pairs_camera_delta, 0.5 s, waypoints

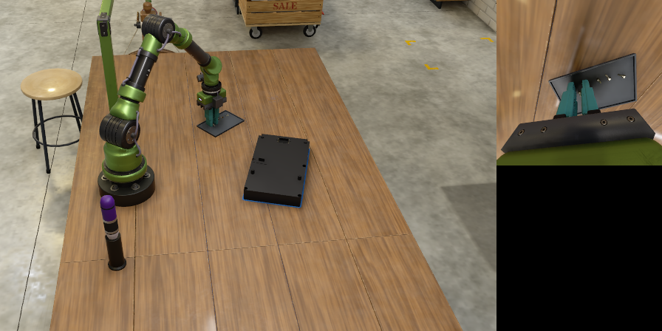R -129 -159 2047, -2 79 61, 77 -37 52, 14. Camera 1902, 3 -79 -61

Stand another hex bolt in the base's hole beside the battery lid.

position x=+1 y=+4 z=+1 rotation rx=+0.2 ry=+0.3 rz=+0.3
